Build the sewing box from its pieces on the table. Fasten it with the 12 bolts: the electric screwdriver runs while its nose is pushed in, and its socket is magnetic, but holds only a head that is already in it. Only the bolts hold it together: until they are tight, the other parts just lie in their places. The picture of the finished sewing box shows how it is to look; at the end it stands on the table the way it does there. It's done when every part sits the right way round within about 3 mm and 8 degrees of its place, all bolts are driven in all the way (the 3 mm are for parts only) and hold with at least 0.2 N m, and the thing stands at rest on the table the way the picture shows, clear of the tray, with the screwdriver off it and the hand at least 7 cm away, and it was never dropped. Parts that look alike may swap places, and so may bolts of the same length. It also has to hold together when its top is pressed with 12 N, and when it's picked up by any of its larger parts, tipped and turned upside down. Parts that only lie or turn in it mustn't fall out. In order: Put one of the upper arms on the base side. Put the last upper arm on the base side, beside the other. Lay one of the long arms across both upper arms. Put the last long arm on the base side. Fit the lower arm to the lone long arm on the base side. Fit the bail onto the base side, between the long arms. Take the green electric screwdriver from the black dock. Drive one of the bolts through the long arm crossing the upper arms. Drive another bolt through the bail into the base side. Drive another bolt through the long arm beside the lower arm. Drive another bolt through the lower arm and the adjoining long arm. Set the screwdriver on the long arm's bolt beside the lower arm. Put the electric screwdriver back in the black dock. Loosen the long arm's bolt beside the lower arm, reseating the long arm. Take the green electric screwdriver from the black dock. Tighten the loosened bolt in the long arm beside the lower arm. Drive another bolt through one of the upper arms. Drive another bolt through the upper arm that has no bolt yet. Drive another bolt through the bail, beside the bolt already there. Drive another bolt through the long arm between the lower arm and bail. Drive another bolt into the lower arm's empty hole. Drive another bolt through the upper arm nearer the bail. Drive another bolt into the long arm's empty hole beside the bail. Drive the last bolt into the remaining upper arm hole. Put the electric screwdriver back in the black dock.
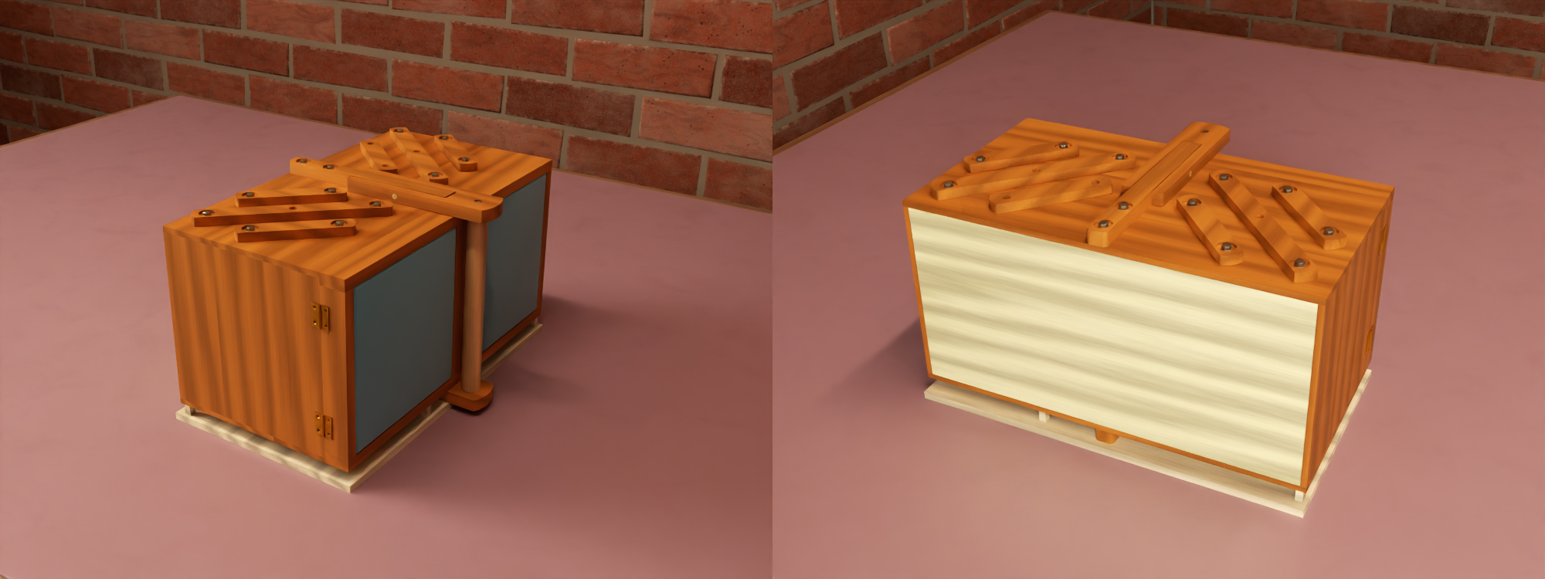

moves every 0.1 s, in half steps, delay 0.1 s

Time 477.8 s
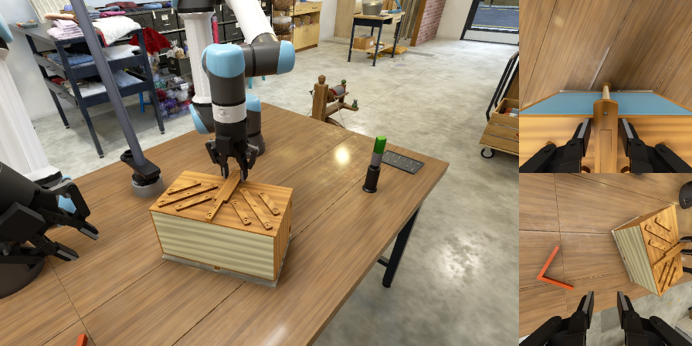C535 R427589327528591529563459566033 L479612405499600500596501471041

L501476501
L508468506500496503500
L521464511500490506500
L535466517500486511500
L547472524498480515500
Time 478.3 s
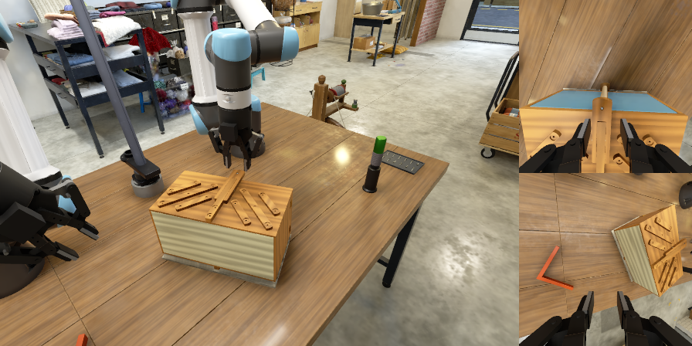C535 R427589327528591529563459566033 L482604407496600499597504475041

L561484533498474518500
L572496540499468523500
L578502543500466527500
L579500544500468527500
L579500544502468526500
